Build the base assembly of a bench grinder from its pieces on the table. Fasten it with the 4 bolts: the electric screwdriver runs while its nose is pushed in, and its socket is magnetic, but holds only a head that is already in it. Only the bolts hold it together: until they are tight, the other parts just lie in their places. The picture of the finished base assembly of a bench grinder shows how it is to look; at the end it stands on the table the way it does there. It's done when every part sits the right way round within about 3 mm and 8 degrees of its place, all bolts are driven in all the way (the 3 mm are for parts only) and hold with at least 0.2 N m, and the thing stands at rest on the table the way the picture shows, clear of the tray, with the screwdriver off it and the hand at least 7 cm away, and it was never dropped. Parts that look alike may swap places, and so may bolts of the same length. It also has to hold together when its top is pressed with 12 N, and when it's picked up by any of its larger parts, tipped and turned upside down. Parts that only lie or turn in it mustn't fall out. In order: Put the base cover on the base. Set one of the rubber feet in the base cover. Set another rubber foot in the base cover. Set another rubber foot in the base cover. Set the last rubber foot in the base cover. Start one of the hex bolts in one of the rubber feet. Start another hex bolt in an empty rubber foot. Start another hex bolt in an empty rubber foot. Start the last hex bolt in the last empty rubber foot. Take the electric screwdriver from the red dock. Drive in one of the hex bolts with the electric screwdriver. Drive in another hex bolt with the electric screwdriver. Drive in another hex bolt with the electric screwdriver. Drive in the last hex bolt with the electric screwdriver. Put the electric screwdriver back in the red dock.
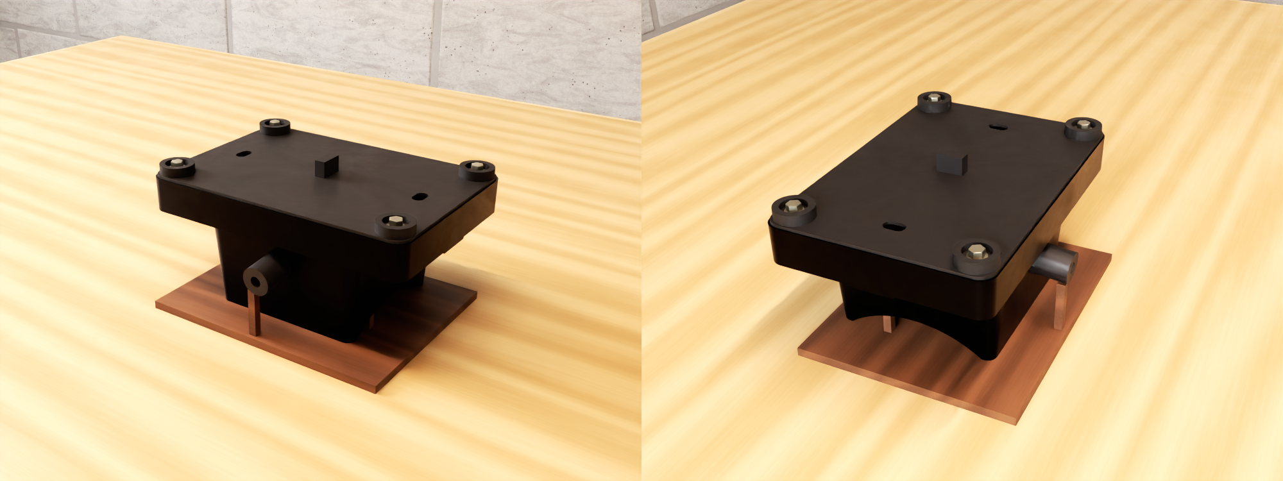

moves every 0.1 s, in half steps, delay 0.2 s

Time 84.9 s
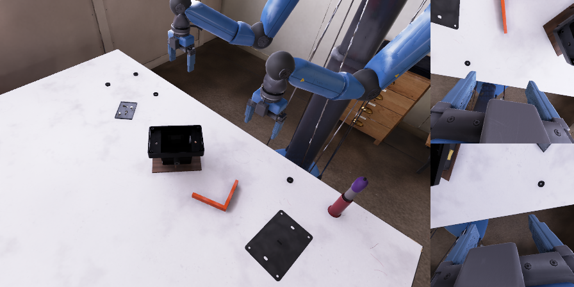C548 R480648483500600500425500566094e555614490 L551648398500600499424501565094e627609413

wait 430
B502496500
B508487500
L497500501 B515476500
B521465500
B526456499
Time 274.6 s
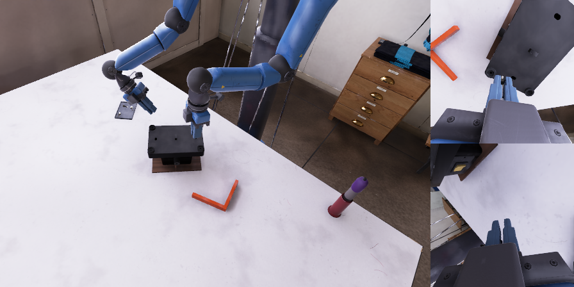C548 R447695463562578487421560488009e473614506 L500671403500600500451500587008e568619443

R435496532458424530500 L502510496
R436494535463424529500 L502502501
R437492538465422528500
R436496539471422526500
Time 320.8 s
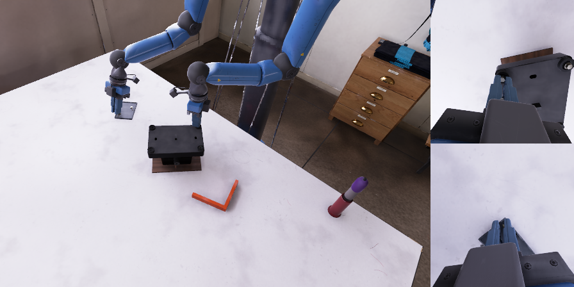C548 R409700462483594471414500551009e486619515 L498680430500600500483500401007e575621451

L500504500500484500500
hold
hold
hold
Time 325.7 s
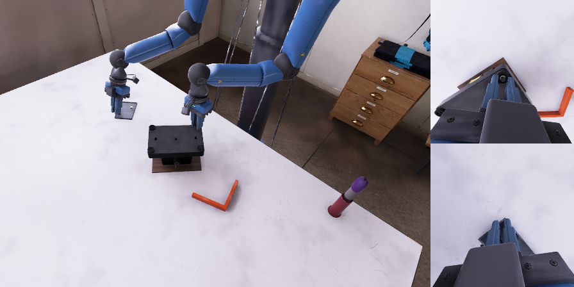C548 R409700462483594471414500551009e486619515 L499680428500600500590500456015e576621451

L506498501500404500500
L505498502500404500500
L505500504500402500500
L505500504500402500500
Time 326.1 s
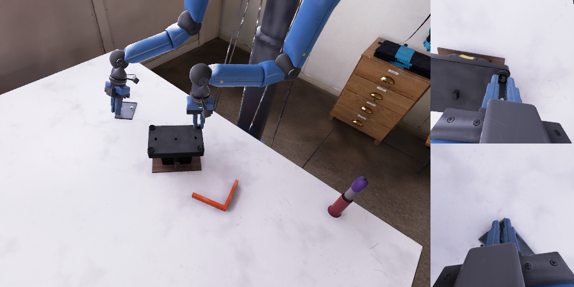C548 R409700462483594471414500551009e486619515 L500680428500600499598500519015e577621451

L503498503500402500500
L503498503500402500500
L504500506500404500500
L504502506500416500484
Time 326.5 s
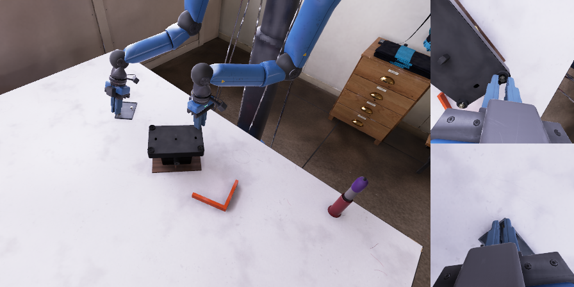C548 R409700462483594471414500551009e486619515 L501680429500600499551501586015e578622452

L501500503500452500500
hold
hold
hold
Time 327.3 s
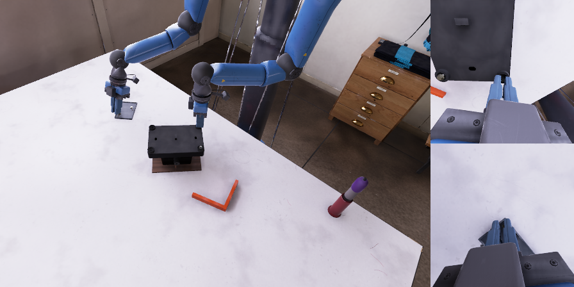C548 R409700462483594471414500551009e486619515 L502680430500600499508501600007e578622452

L498504495500596500500
L495504496500598500500
L495504496500598500500
L495504498500598500500
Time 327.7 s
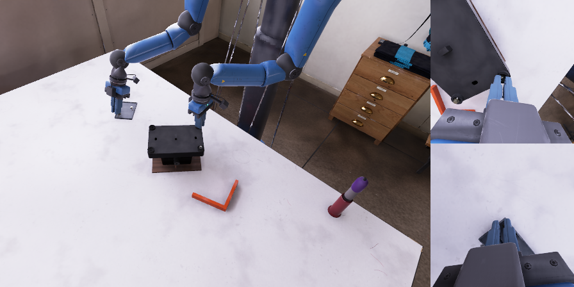C548 R409700462483594471414500551009e486619515 L501680429500600499569501572007e578622452

L495504498500598500500
L494504499500598500500
L494504499500598500500
L493504501500598500500
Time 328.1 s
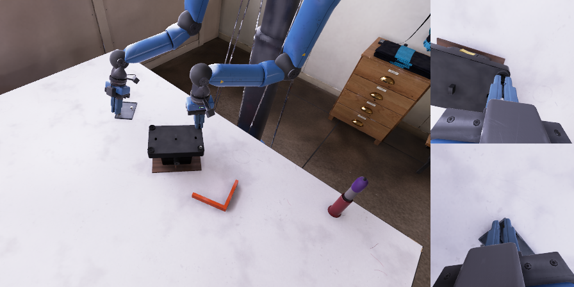C548 R409700462483594471414500551009e486619515 L500680428500600500600500506007e576621451

L495504502500598500500
L494504504502598501500
L496504505502598501500
L498502505502586501500
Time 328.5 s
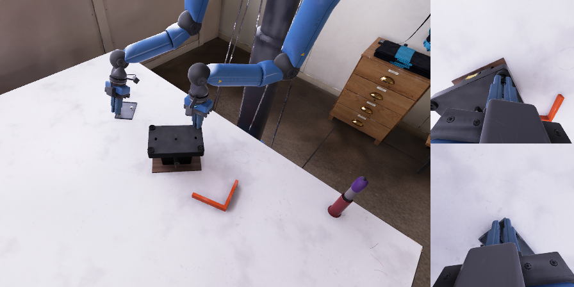C548 R409700462483594471414500551009e486619515 L499680428500600500583499444007e575621451

L498500504500550500500
L499496502
hold
hold
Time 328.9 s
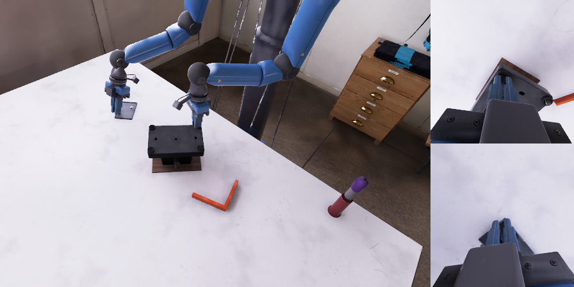C548 R409700462483594471414500551009e486619515 L498680429500600499546500411007e575621451

hold
hold
hold
hold
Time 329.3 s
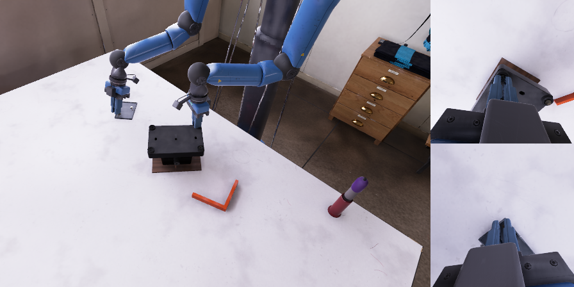C548 R409700462483594471414500551009e486619515 L498680429500600500546500411007e575621451

hold
hold
hold
hold
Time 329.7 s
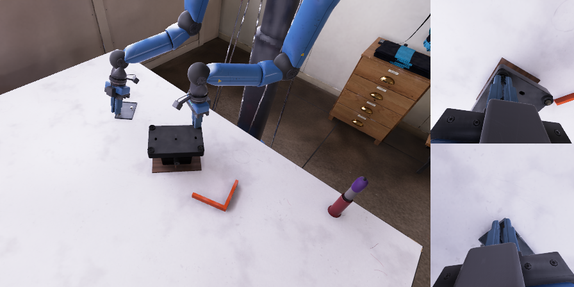C548 R409700462483594471414500551009e486619515 L498680429500600500546500411007e575621451

hold
hold
hold
hold
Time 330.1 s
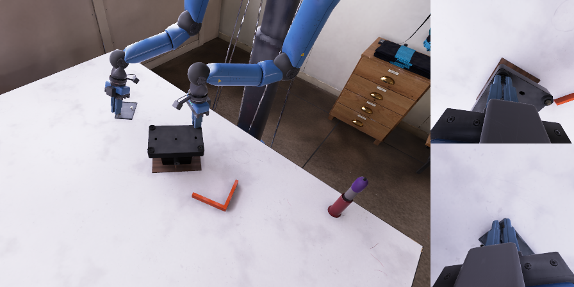C548 R409700462483594471414500551009e486619515 L498680429500600500546500411007e575621451

hold
hold
hold
hold
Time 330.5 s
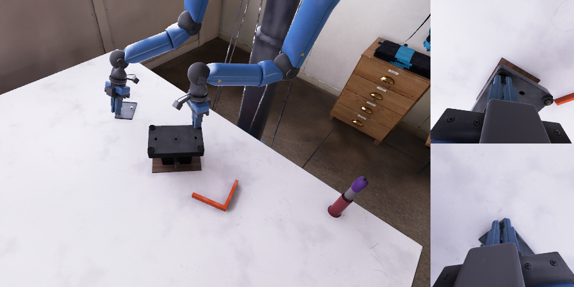C548 R409700462483594471414500551009e486619515 L498680429500600500546500411007e575621451

hold
hold
hold
hold
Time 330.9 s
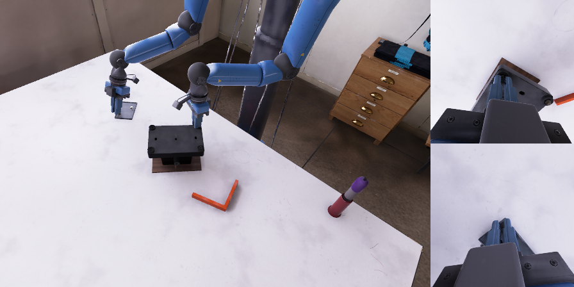C548 R409700462483594471414500551009e486619515 L498680429500600500546500411007e575621451

hold
hold
hold
hold
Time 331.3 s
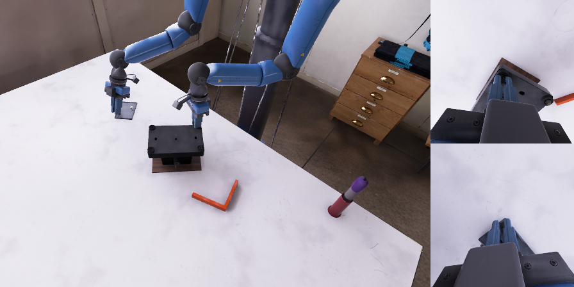C548 R409700462483594471414500551009e486619515 L498680429500600500546500411007e575621451

hold
hold
hold
hold
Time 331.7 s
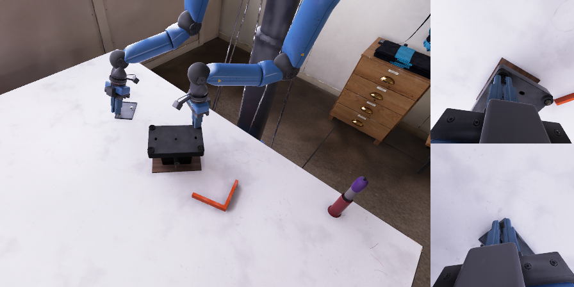C548 R409700462483594471414500551009e486619515 L498680429500600500546500411007e575621451

hold
hold
hold
hold
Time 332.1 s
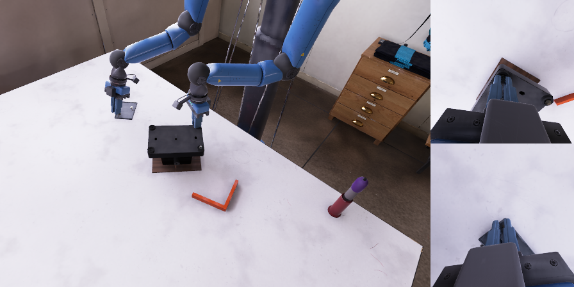C548 R409700462483594471414500551009e486619515 L498680429500600500546500411007e575621451

hold
hold
hold
hold
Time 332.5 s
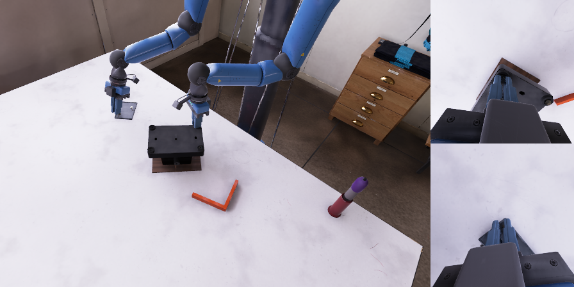C548 R409700462483594471414500551009e486619515 L498680429500600500546500411007e575621451

hold
hold
hold
hold
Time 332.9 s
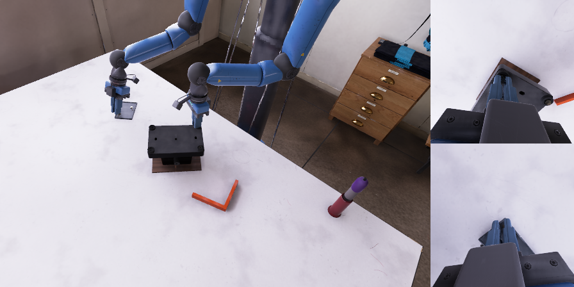C548 R409700462483594471414500551009e486619515 L498680429500600500546500411007e575621451

hold
hold
hold
hold
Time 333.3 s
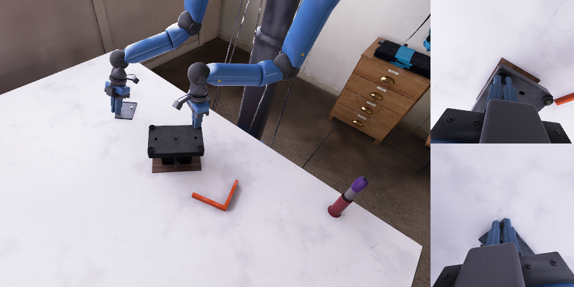C548 R409700462483594471414500551009e486619515 L498680429500600500546500411007e575621451

R500500500 L499496502500500500514
R502510501500502500500 L499496502500500500511
R504520502500506500500
R503522503
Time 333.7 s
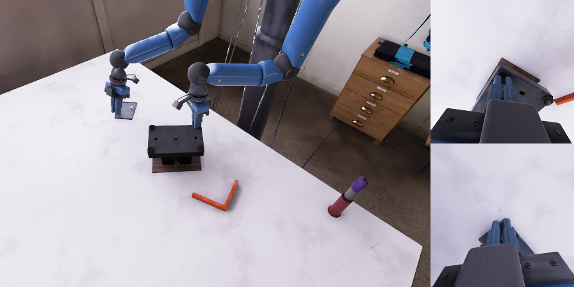C548 R409701461482594471414500551009e485619514 L498680429500600499546500411007e575621451

R499520502
R500514500
R502506496
R502502496 L503500499
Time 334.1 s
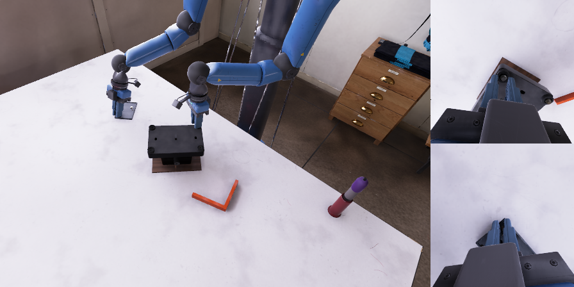C548 R409705462482594471415500553009e484619514 L498680429500600499546500411018e575621451

R502502496
hold
hold
hold
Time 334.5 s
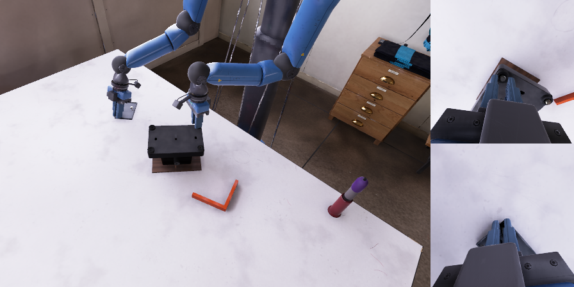C548 R409706461482594471415500553009e484619514 L498680429500600500546500411018e575621451

R502500501500500500491
hold
hold
hold
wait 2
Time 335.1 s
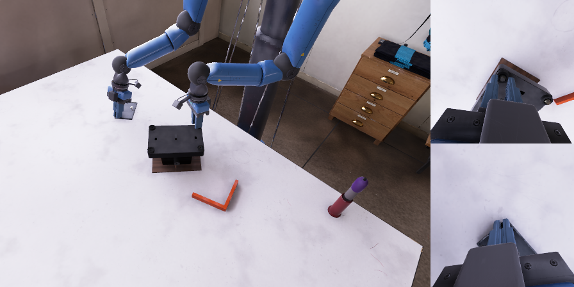C548 R410706461482594471415500553004e485619514 L498680429500600500546500411018e575621451

hold
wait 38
R500492500 L500492500
R501478498 L497482501
R511456496496514489500 L483474503504484502500
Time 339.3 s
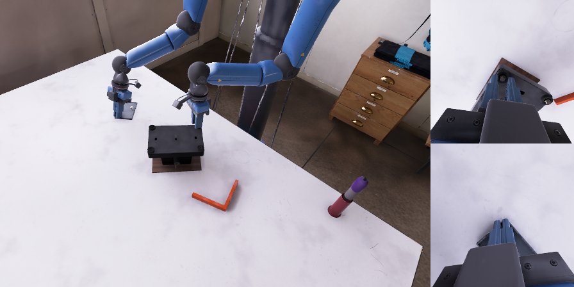C548 R410706462482594471415500553004e485619514 L498680429500600500546500411018e575621451

R526438492488534477500 L462470507505464502500
R542436484482554461500 L440480512507446503500
R559442476477570448500 L426498519512430503500
R568448476481576439500 L418510522514422504500
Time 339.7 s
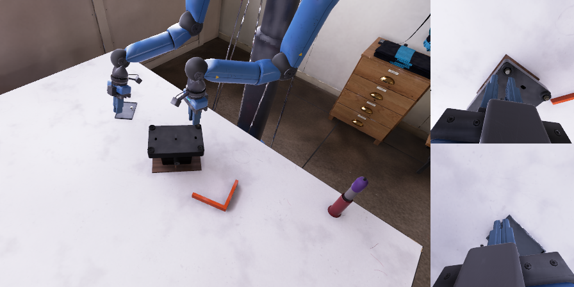C548 R413695460487594469427513567004e489620516 L492674430498600502562503422018e569620450

R573452478484576434500 L418514522514420502500
R577462480489574432500 L424514523516418498500
R576476482495574428500 L427514526518418499500
R572498482502572426500 L429512527519418497500
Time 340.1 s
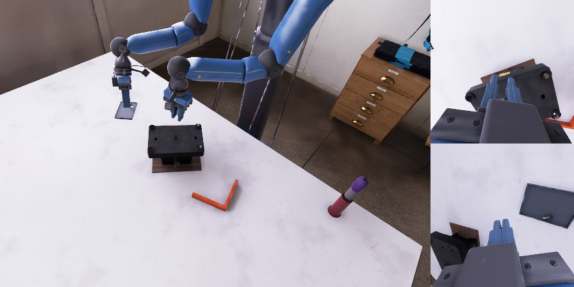C548 R426685456506591459479541589004e492621518 L477676434494599509592509463018e558617448

R563520482507572426500 L430510528520418496500
R552538486509568432500 L438514527519424493500
R546550490512560440500 L448522527517436492500
R536546494512546453500 L464524521511458496500
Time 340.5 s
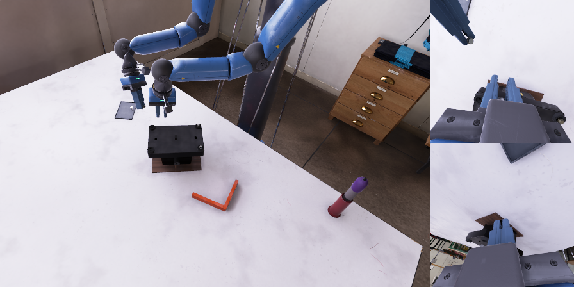C548 R443685451530581449557528578004e494621519 L459680441488598518594506533018e542610446

R521532496509530469500 L484522511504482500500
R511516500505516485500 L497516503
R504506500
hold
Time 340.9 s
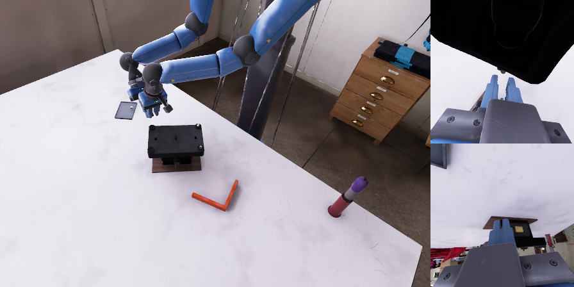C548 R449693450538574445581502558004e493621518 L453684445486597521583500556018e537606446

L502500501
hold
hold
hold
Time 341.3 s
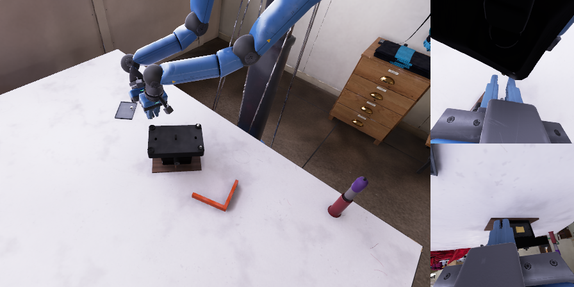C548 R449694450538574444583500556004e493621518 L453685445485597521583500556018e537606446

R502498501
hold
hold
hold
hold
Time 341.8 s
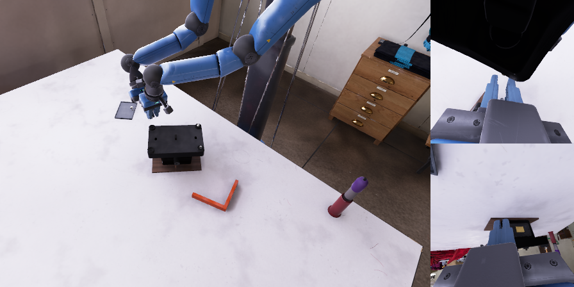C548 R450694450538574444583500556004e493621518 L453685445485597521583500556018e537606446

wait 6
L499502502502500501500
L500508504505500502500
L500514504506500505500
L500520504506500505500
L498518505505500504500
L496514505
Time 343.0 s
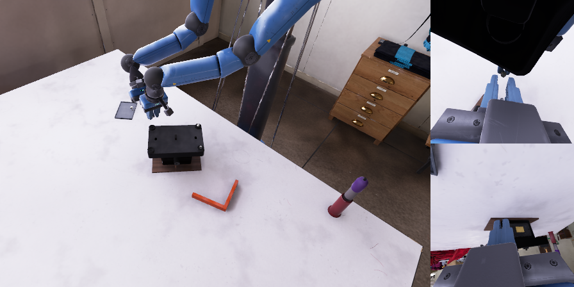C548 R450694450538574444583500556004e493621518 L453688446483595525583500556018e537606445

L498508504502500501500
hold
L500500500
hold
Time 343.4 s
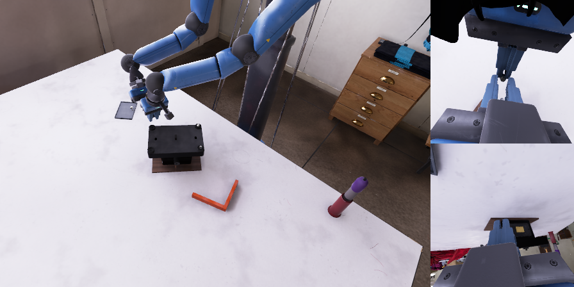C548 R450694450538574444583500556004e493621518 L452690447482595527583500556018e536605445

hold
L500498500500500500482
hold
hold
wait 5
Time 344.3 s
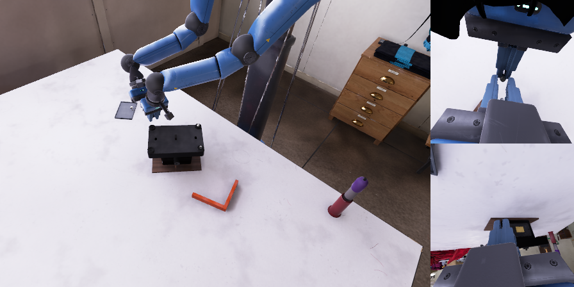C548 R450694450538574444583500556004e493621518 L452690447482595527583500556018e536605445

hold
hold
hold
hold
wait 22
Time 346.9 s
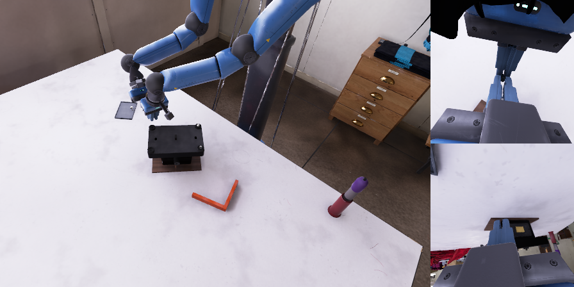C548 R450694450538574444583500556004e493621518 L452690447482595527583500556007e536605445

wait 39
R500500500500500500514
R500500500500500500511
hold
hold
hold
hold
R499498502
R495490506 L502490496
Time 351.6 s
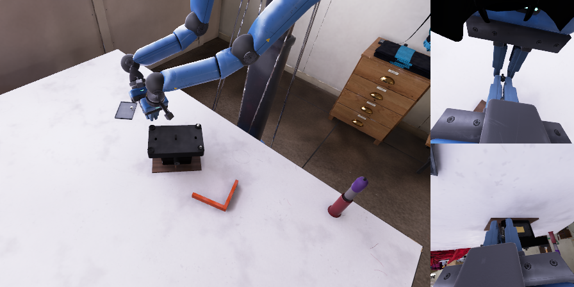C548 R450694450538574444583500556015e493621518 L452690447482595527583500556007e536605445

R490482513499498502500 L504478491498500499500
R483478523493480515500 L503460475497498497500
R478476530486460531500 L500444456494494495500
R474484528480444544500 L500436436491490491500
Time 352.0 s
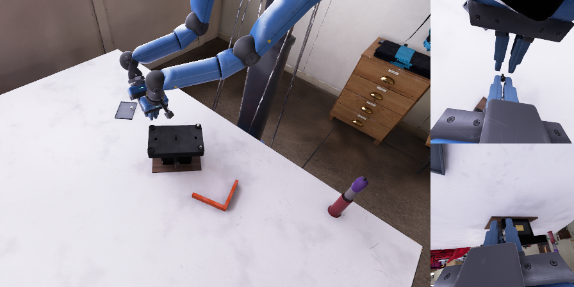C548 R447691453538575445579505561015e493621519 L453685444482595526582500557007e538607444

R476496524478432549495 L502438422490488489500
R476502520477428551500 L503446411488484488500
R477504516478426549500 L508456405486480487500
R480506515479426547505 L511474402485478485500
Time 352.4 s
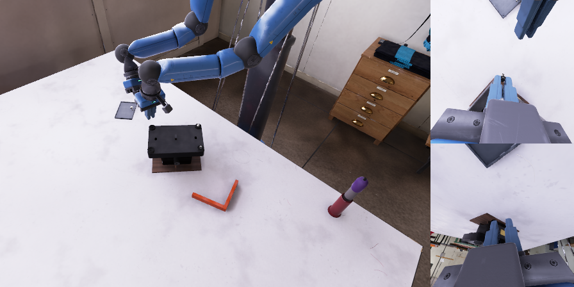C548 R442689458536578449542535584015e492621519 L453673430486597518578500563007e537606441

R480506515479424547500 L515494399485476485500
R479506517479424547500 L517508403484476486500
R479504517480422546500 L520514412486478487500
R479504517483422543500 L515518443491486491500
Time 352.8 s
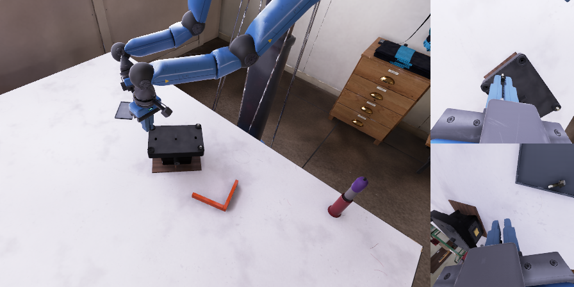C548 R438690462534583456475553581010e489620518 L456669408495600506565499576007e533601434

R478502519484422541500 L508520473495494498500
R479502521482420540500 L504514491
R480502520483418538500 L500504500500498500500
R480504520484418536500
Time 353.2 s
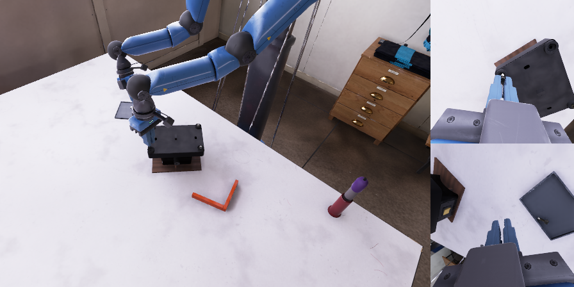C548 R433691466530588463421545541010e487620517 L458674397500600499558500581007e529596429

R480504520484418535500
R481506518485418533500
R479510517486418531500
R482518516489424526500
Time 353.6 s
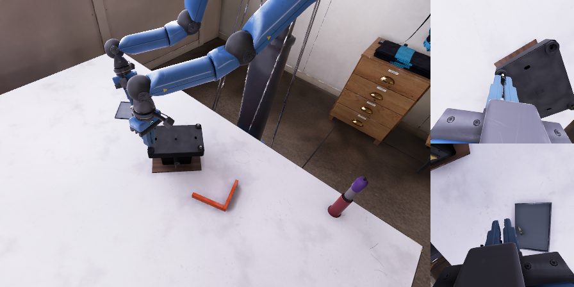C548 R429692470527591469405521479010e485619517 L458674397500600500558500582007e529596429

R485522515490434522500
R491526511493458515500
R496528505497482507500
R499518502
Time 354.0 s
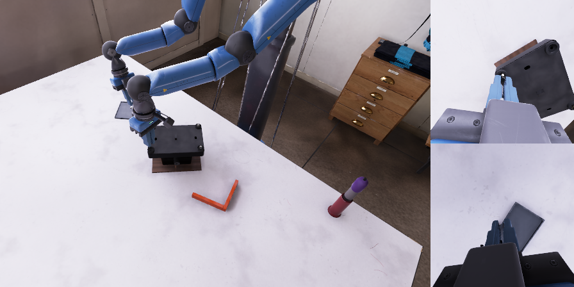C548 R425697474525594475428501430010e481618516 L458674397500600500558500582007e529596429

R500504500
R500498500502500501500
hold
hold
